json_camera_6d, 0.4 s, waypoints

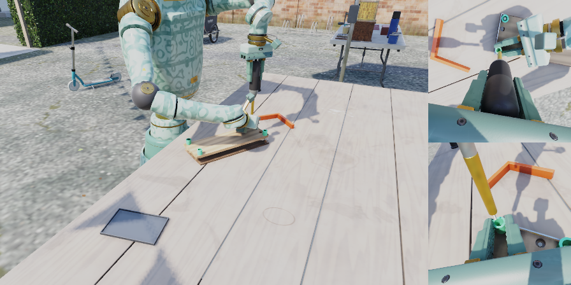R 148 -79 1227, 41 4 91, 89 22 -41, 17. L 149 -241 1143, -1 88 48, -88 23 -43, 36. Base. Camera 577, 0 -88 -48
{"right": {"position": [0.148, -0.079, 1.227], "rotation": [0.214, -0.975, -0.053, 0.886, 0.217, -0.410], "gripper": 0.017}, "left": {"position": [0.149, -0.241, 1.143], "rotation": [0.483, 0.424, -0.766, -0.876, 0.225, -0.427], "gripper": 0.036}, "base": [0.000, 0.000, 0.000]}

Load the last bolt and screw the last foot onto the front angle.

{"right": {"position": [0.147, -0.077, 1.228], "rotation": [0.214, -0.975, -0.053, 0.886, 0.217, -0.411], "gripper": 0.008}, "left": {"position": [0.150, -0.237, 1.145], "rotation": [0.483, 0.424, -0.766, -0.876, 0.225, -0.427], "gripper": 0.025}, "base": [0.000, 0.000, 0.000]}
